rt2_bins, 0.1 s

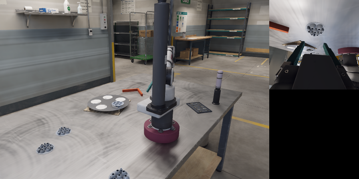R 282 -316 63, 13 71 -70, -98 20 1, 68. Camera -424 704 510, 61 -72 -33, -77 -64 -1

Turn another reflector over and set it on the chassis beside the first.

0 127 124 123 131 127 126 38
